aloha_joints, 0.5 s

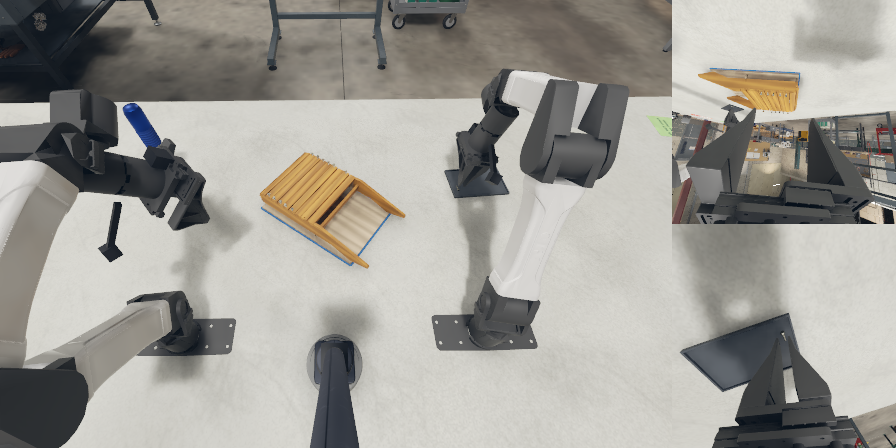R joints -10 33 82 65 80 -9, 424 -337 795, 2 18 -98, 0 98 18, 12. L joints -5 -37 121 68 59 -47, 247 256 940, 45 -48 -75, 75 66 3, 70. Camera -90 -1 1392, 55 -1 -84, -2 -100 0
[-0.093, -0.649, 2.106, 1.194, 1.023, -0.816, 0.93, -0.167, 0.571, 1.438, 1.140, 1.390, -0.163, 0.16]

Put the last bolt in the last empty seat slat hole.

[-0.093, -0.649, 2.106, 1.194, 1.023, -0.816, 0.93, -0.167, 0.571, 1.459, 1.094, 1.389, -0.171, 0.16]
